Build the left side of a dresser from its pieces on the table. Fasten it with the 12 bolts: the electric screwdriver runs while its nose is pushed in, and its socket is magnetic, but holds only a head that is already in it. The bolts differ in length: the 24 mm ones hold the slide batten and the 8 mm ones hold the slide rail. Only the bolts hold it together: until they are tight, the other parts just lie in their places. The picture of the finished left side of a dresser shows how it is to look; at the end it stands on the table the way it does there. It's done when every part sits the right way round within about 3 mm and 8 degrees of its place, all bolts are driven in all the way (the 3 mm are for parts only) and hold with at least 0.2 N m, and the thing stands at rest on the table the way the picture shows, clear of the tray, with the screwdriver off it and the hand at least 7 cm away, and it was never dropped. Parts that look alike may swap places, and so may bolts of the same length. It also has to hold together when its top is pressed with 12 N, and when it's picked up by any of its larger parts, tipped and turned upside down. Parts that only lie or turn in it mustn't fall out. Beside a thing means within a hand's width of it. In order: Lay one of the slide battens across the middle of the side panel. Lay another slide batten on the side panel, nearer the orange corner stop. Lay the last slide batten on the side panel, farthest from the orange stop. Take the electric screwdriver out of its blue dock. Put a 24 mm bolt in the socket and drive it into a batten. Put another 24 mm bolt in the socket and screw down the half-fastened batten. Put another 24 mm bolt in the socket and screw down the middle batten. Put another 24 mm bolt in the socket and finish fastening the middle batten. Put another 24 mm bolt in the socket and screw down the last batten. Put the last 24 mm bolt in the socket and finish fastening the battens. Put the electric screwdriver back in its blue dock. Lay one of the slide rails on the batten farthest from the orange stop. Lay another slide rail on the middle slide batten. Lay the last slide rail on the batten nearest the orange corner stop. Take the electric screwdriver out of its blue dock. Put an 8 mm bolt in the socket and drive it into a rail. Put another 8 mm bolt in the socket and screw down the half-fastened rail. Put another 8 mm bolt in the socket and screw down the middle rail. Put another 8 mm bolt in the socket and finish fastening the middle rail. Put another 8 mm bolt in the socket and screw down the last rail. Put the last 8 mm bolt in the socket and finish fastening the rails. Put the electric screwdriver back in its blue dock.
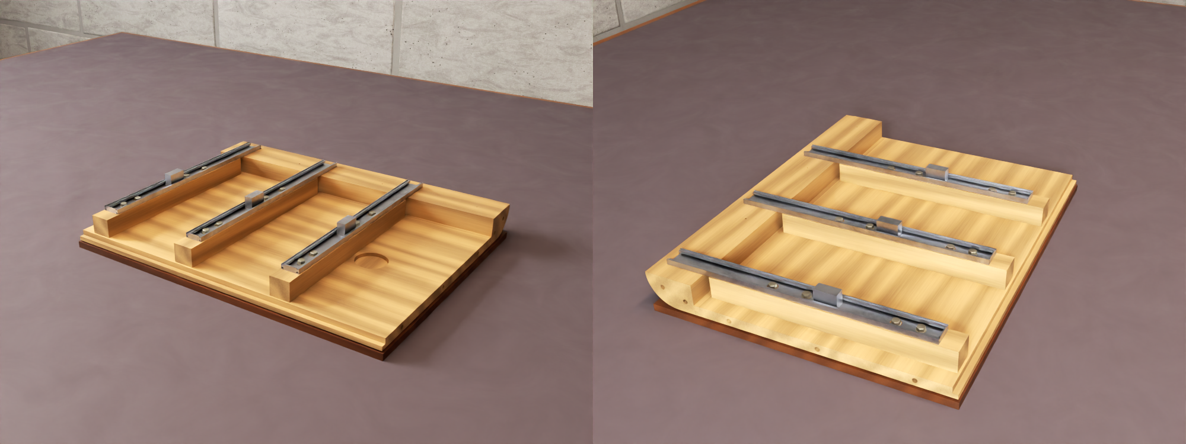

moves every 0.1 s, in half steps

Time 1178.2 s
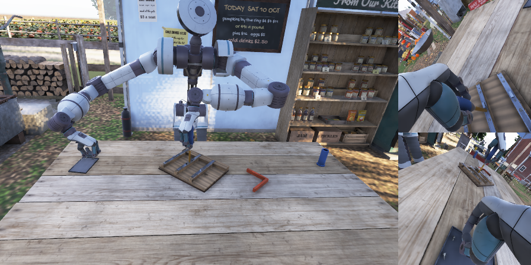C525 R363678532505600500600495492000t524550633i528564635m509555584e341605638 L501646527522598503541488590021t521468653i534426654m509428655e615583560

L496500499
L495498496
L501500496
L507500499
L504500501
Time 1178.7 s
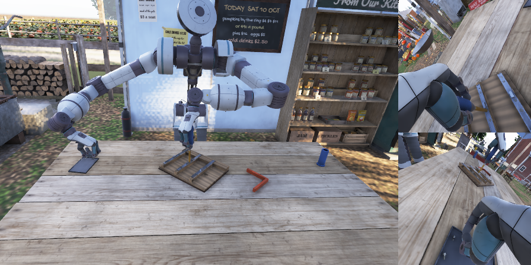C525 R363678532505600500600495492000t524550633i528564635m509555584e341605638 L501646527522598503541488590021t521469653i534426654m509428655e615583560

R500500500 L498502506
L495502502
L497502497
L501502492
L503502497t502474492
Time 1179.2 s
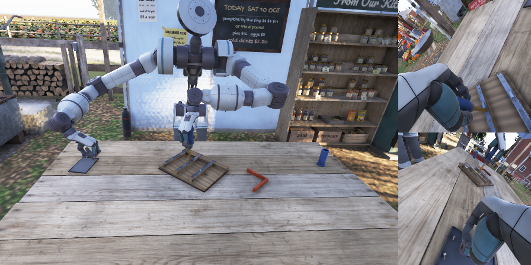C525 R363678532505600500600495492000t524550633i528564635m509555584e341605638 L500646527522597503541488590021t521469653i534426654m509428654e615583559

L504502501
L501504503
L499504502
L499504502
hold
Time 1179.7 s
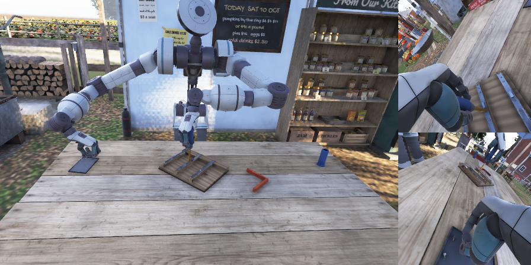C525 R363678532505600500600495492000t524550633i528564635m509555584e341605638 L500646527522598502541489590021t521469653i534426654m509428654e615584560

hold
hold
hold
hold
hold
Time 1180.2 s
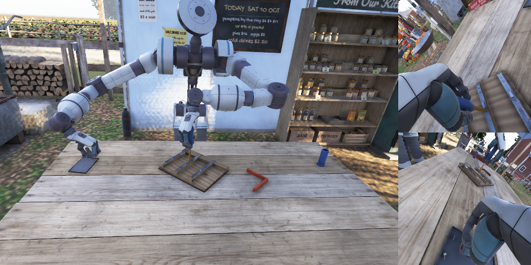C525 R363678532505600500600495492000t524550633i528564635m509555584e341605638 L500646527522598502541489590021t521469653i534426654m509428654e615584560

L500504500
hold
hold
hold
L499504502
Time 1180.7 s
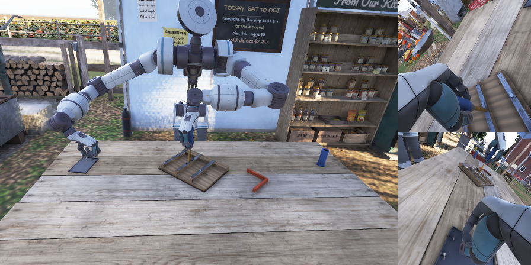C525 R363678532505600500600495492000t524550633i528564635m509555584e341605638 L500646527522598502541489590021t521469653i534426654m509428654e615584560

L500506500
hold
Le501496498
hold
L502506501
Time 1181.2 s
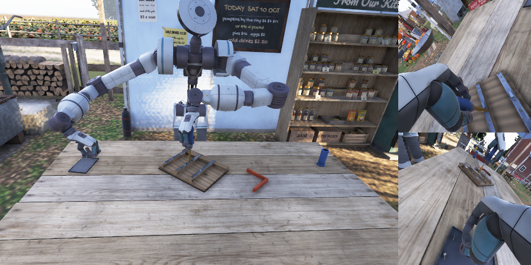C525 R363678532505600500600495492000t524550633i528564635m509555584e341605638 L500646527522598502541489590021t521469653i534426654m509428654e615583559

hold
hold
R500500500 L500506500t503474493
hold
hold
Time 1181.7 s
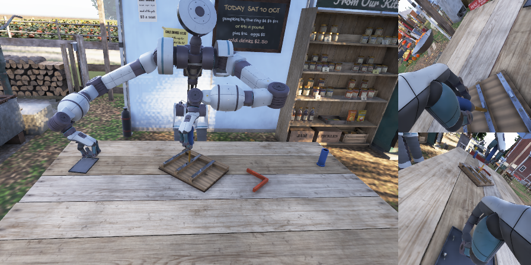C525 R363678532505600500600495492000t524550633i528564635m509555584e341605638 L500647527522598502541489590021t521469653i534426654m509428654e615583559

hold
hold
hold
L499504502
hold
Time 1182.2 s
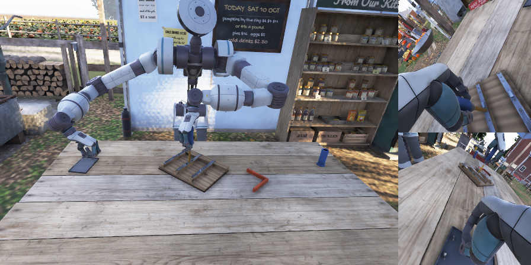C525 R363678532505600500600495492000t524550633i528564635m509555584e341605638 L500647527522598502541489590021t521469653i534426654m509428654e615583559

L500506500
hold
hold
L500506500
L499508502
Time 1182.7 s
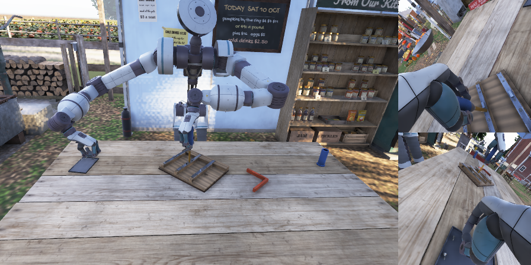C525 R363678532505600500600495492000t524550633i528564635m509555584e341605638 L500647527522597502541489590021t521469653i534426654m509428654e615583559

hold
hold
hold
L502506501
hold
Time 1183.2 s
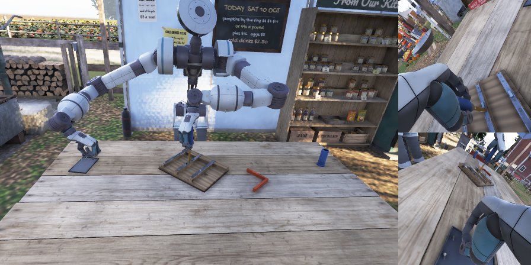C525 R363678532505600500600495492000t524550633i528564635m509555584e341605638 L500647528522597502541489591021t521469653i534426654m509428654e615583559

hold
L500506500
L500508500
hold
hold
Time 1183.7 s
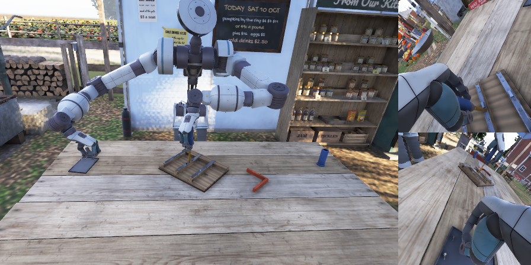C525 R363678532505600500600495492000t524550633i528564635m509555584e341605638 L500647527522598502541489591021t521469653i534426654m509428654e615584560

L499506502
hold
Lt497474492
Lt493474492i498515494m500508496
Li498514495
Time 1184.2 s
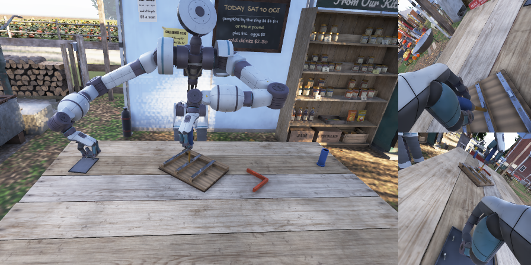C525 R363678532505600500600495492000t524550633i528564635m509555584e341605638 L500647528522597502541488591021t523469653i534425654m509428654e615584559

Lt499474492
hold
hold
hold
hold
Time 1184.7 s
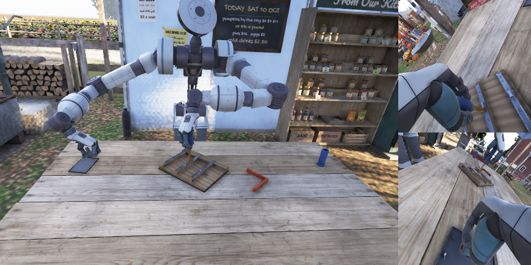C525 R363678532505600500600495492000t524550633i528564635m509555584e341605638 L500648528522598502541489591021t521469653i534426654m509428654e615584559

hold
hold
L502504501500498500500
L503500499500492500500
L503496499500490500500
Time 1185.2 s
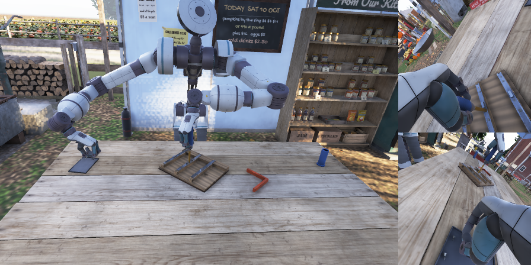C525 R363678532505600500600495492000t524550633i528564635m509555584e341605638 L500647528522598503539489591021t521469653i534426654m509428654e615584559

L500494500500490500500
L500494500500488500500
L500492500500486500500t501474492m499511495
L500492500
L499490502500502500500
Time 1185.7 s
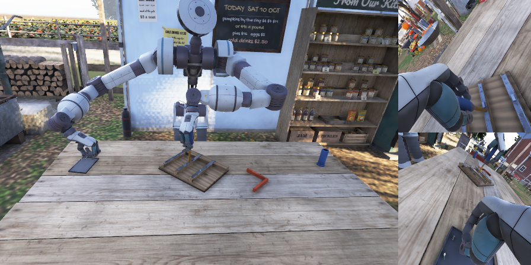C525 R363678532505600500600495492000t524550633i528564635m509555584e341605638 L501647528521598505530489595021t521469653i534426654m509428654e613585559

L499488502500512500500
L500492500500518500500e511482500
L498496499
L499496497500498500500
L498492499500490500500
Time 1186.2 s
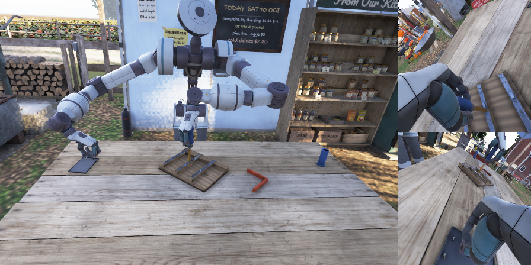C525 R363678532505600500600495492000t524550633i528564635m509555584e340605638 L500645528522598503538489592021t521469653i534426654m509428654e614583559

L500494500500492500500
L501494503500496500500
L502494501
hold
hold
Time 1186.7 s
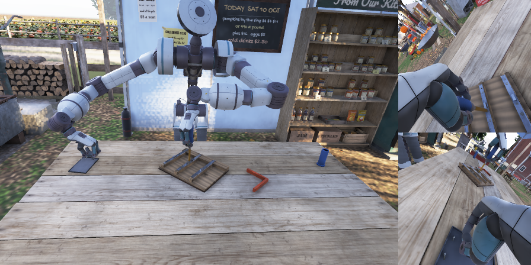C525 R363678532505600500600495492000t524550633i528564635m509555584e341605638 L500644527521598504533489594021t521469653i534426654m509428654e614583558

hold
hold
hold
hold
Lt502474492
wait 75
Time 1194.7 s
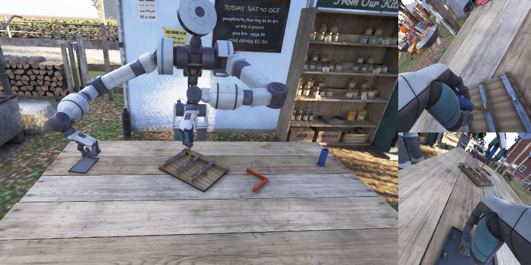C525 R363678532505600500600495492000t524550633i528564635m509555584e341605638 L500644527521598504533489594021t522469653i534426654m509428654e614583558

R499502508t500503498
R499508525498498499500t500503499i500499500m500499501
R499514536 Lt501474492
R500520539t500502499m500499502 L499496502
R500522528m500500502e498496521
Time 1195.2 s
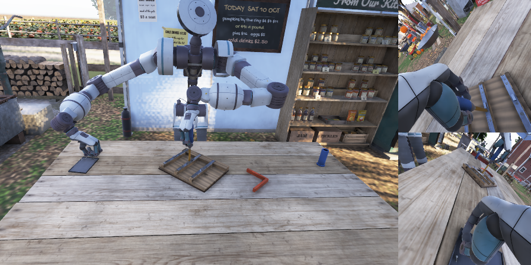C525 R363681539505600499600495493000t524551634i528564635m509554585e340605644 L500644528521598504533489594021t521469653i534426654m509428654e614583558

R499520513m500500503
R499514497m500500503
R499508493
R498504488
R498502488m500500501
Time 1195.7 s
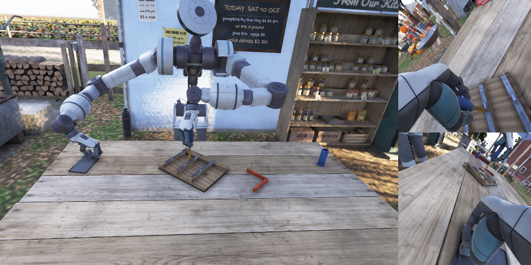C525 R362684538505600500600495493000t524550634i528564635m509554589e340605643 L500644527521598504533489594021t521469653i534426654m509428654e614583558

R500506489i500499500
R501504487
R501502487
R501502487
R499500487
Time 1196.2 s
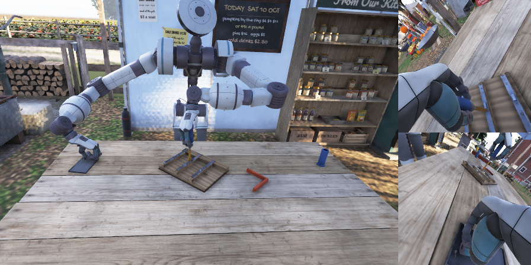C525 R362685535505600500600495493000t524550634i528564635m509554589e341607640 L500644527521598504533489594021t521469653i534426654m509428654e614583558

R499500487 Li497514495
R500498494
R501492507
R500484506t501501499i500501500m500500501
R498476495t501499499i500503500m500500502
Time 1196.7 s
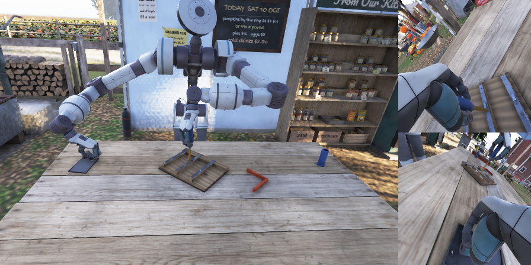C525 R362683534505600499600495493000t524550633i528565635m509554590e341607640 L500644527521598504533489594021t521469653i534426654m509428654e614583558

R497474475t500496499i499506500m500500503
R497478458t500496500i499506500
R496486455m499501502
R498494467
R498498484t500499500
